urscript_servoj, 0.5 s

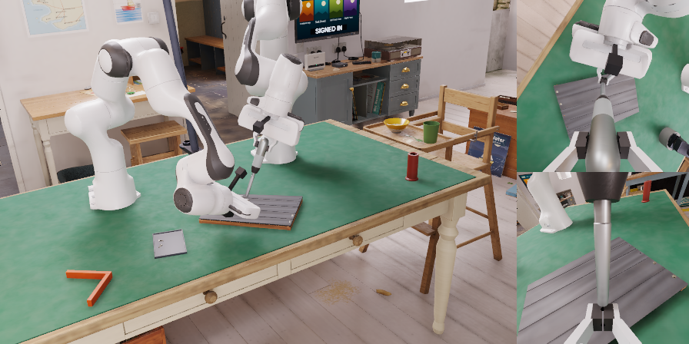R joints 20 34 -4 120 75 75 40, 503 -60 92, -36 85 -38, 93 30 -21, 2. L joints 39 6 -7 124 30 46 -43, 517 16 264, -8 -37 -93, -81 -52 28, 30. Camera 1823 -744 797, -81 45 -38, 51 86 -5
servoj([0.3529, 0.5899, -0.0769, 2.0923, 1.3159, 1.3066, 0.6949]) # right
rq_move(250) # right
servoj([0.6840, 0.1059, -0.1152, 2.1645, 0.5259, 0.8109, -0.7505]) # left
rq_move(159) # left

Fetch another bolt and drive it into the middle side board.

servoj([0.3477, 0.6002, -0.0766, 2.0903, 1.3168, 1.3109, 0.6815]) # right
rq_move(255) # right
servoj([0.6861, 0.1100, -0.1126, 2.1697, 0.5319, 0.8001, -0.7558]) # left
rq_move(254) # left
